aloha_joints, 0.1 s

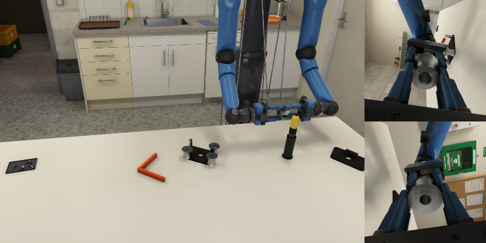R joints 5 -4 63 87 -96 -31, 339 -17 164, -1 100 1, 0 -1 100, 49. L joints 5 -5 65 87 -94 -31, 338 17 164, 0 -100 0, 0 0 -100, 39. Torso joints 819. Base. Camera 1472 -666 802, -86 15 -49, 16 99 1
[0.096, -0.093, 1.132, 1.522, -1.648, -0.533, 0.41, 0.094, -0.073, 1.102, 1.520, -1.667, -0.545, 0.52, 0.819, 0.000, 0.000, 0.000]

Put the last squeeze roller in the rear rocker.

[0.096, -0.094, 1.136, 1.523, -1.648, -0.530, 0.66, 0.094, -0.072, 1.098, 1.522, -1.670, -0.548, 0.42, 0.819, 0.000, 0.000, 0.000]
